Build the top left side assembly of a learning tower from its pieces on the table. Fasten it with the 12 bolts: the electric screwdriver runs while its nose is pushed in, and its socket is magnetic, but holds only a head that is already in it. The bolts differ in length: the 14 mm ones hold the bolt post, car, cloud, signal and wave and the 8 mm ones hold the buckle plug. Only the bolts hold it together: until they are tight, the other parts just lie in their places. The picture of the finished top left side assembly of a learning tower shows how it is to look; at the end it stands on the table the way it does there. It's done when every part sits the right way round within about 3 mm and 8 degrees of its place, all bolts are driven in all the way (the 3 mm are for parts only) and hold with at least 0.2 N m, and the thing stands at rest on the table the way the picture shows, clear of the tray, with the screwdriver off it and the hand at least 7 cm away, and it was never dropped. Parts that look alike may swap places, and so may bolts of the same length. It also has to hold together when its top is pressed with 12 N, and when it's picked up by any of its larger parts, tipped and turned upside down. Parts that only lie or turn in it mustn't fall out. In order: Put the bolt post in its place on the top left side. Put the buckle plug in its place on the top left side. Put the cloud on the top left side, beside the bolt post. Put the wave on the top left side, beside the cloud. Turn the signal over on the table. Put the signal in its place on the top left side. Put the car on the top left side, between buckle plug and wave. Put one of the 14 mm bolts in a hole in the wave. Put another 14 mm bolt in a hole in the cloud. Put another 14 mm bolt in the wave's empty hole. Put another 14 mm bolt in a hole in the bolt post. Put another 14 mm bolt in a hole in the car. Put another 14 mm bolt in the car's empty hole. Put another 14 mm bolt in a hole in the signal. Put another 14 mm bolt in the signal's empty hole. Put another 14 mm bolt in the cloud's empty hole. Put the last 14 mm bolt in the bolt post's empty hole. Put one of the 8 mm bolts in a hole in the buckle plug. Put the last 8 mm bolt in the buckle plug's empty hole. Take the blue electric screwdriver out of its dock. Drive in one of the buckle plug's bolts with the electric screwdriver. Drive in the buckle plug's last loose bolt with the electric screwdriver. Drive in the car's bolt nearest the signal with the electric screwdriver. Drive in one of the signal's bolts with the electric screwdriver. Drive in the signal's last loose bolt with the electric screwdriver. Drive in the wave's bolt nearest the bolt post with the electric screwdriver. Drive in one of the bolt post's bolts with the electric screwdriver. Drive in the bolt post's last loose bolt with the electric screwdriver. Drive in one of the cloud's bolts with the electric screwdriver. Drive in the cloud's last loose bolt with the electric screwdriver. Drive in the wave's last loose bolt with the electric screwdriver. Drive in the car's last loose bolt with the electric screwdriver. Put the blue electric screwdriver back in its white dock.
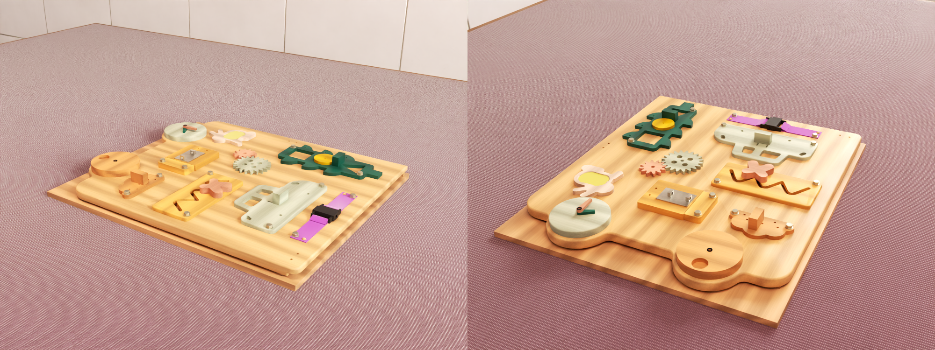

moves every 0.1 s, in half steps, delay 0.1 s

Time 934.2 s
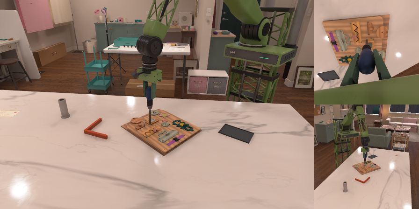C527 R492607474499600499420500559034e543447511

hold
R502508499
R500508500
hold
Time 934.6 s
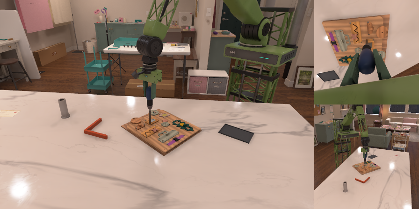C527 R492607474499600499420499559034e543447511

hold
hold
hold
hold
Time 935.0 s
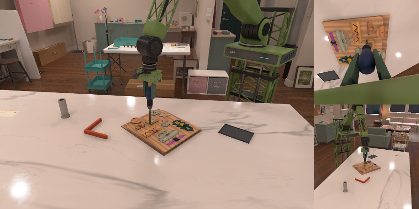C527 R492608474499600499420500559034e543447511

hold
hold
hold
R500508500
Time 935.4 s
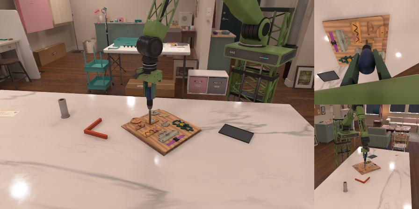C527 R492608474499600499420500559034e543447511

hold
hold
R501508502
hold
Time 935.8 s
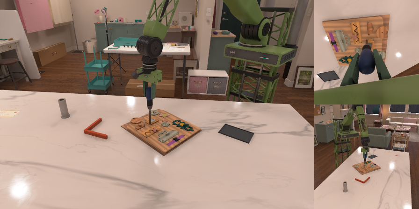C527 R492608474499600499420500559033e543447511

hold
R500508500
hold
hold
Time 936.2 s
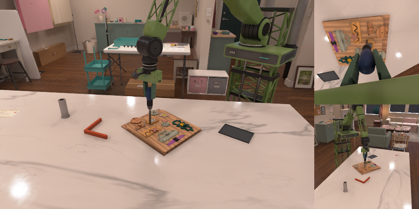C527 R492608474499600499420500560034e543447511

hold
R500508500
R500510500500502500500
hold
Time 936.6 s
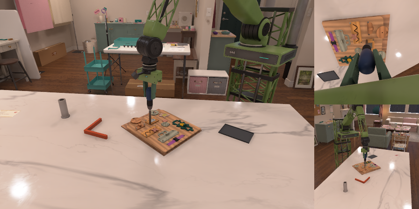C527 R492608474499600499420500560034e543447511

R500508500
hold
hold
hold
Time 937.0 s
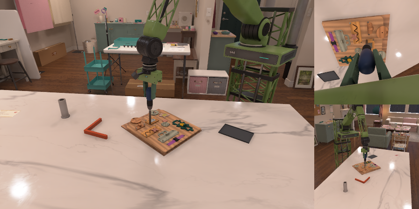C527 R492608474499600499420500560034e543447511

hold
hold
hold
hold
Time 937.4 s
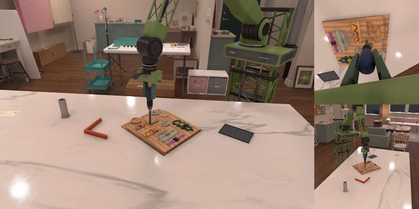C527 R492608474499600499420500560034e543447511

hold
hold
hold
hold
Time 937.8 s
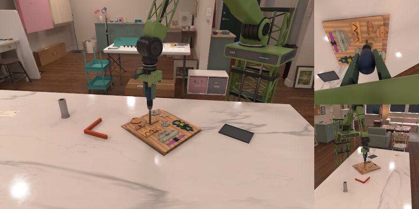C527 R492608474499600499420500560034e543447511

hold
hold
hold
hold
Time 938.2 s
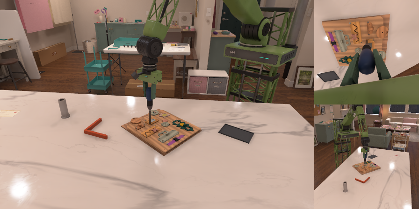C527 R492608474499600499420500560034e543447511

hold
hold
hold
R500504500
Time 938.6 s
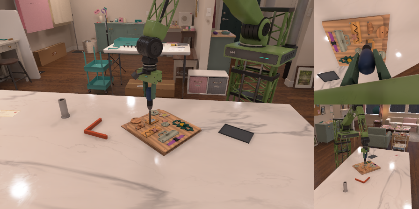C527 R492608474499600499420500560034e543447511

R500496500
R500486500
R501476502
R494464506
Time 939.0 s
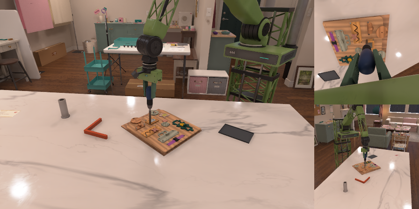C527 R492605474499600499420500560034e544445512

R487462513
R482474519
R481484522
R482490519
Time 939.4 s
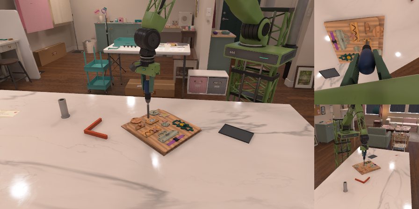C527 R489599478499600499420500560034e544441516

R484494516
R492496510
hold
hold
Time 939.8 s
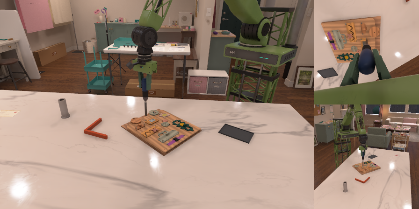C527 R487599480499600499420500560034e543441518

hold
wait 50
R500502500
R500508500
R499514498
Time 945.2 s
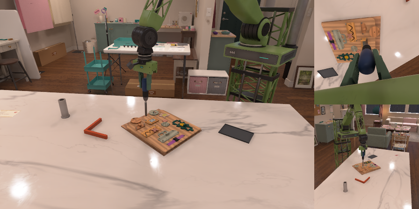C527 R487599480499600499420500560034e542442518

R499520498
R499522498
R499516498
R500510500
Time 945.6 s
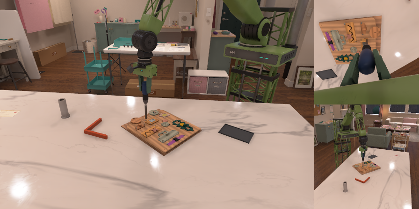C527 R487604480499600499420500560034e541445516

R500506500
R500504500
R500504500
hold
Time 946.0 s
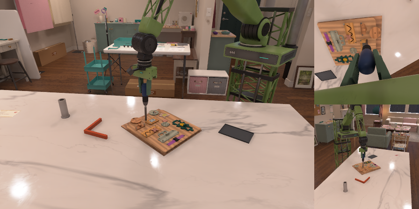C527 R487605480499600499420500560034e540446516

R500504500
hold
R501500502
R501502502
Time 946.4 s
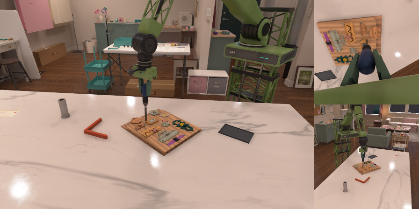C527 R487606480499600499420500560034e540446516

R501508502
R500510500
hold
hold
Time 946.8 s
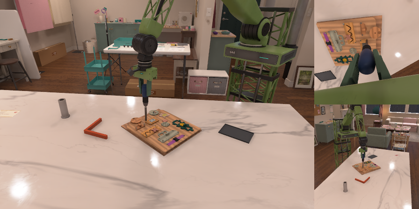C527 R487606480499600499420500560034e540446516

R500506500
R500508500
hold
hold
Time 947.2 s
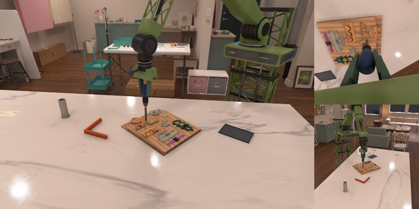C527 R487607480499600499420500560034e540446516

hold
R500508500
hold
hold
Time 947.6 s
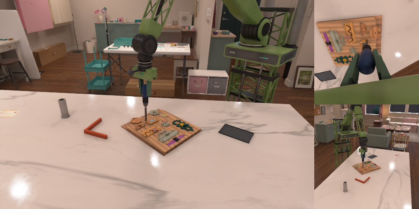C527 R487607480499600499420500560034e540447516

R500508500
hold
hold
hold
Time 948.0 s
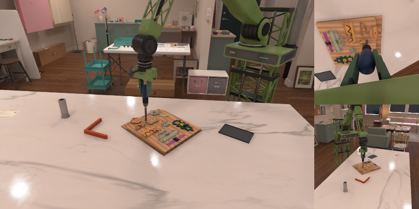C527 R487607480499600499420500560034e539447516

hold
R500508500
hold
hold
